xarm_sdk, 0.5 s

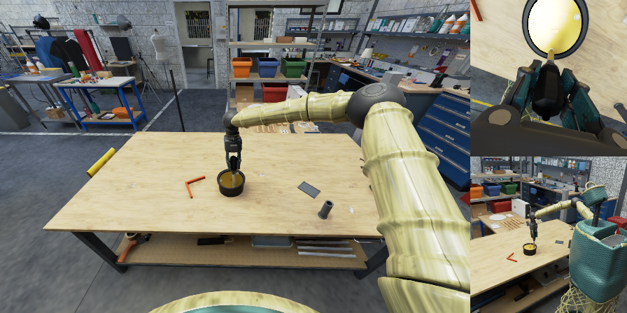R 785 28 242, -14 -2 -99, 16 -99 0, 34. Base. Camera 137 2 798, 79 2 -61, 3 -100 0
arm.set_servo_cartesian([784.7, 27.6, 242.1, 179.9, 8.1, 9.1])
arm.set_gripper_position(255)
base.move(0.0, 0.0, 0.0)

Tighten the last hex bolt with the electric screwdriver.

arm.set_servo_cartesian([826.6, 15.7, 253.0, 179.9, 8.0, 9.0])
arm.set_gripper_position(114)
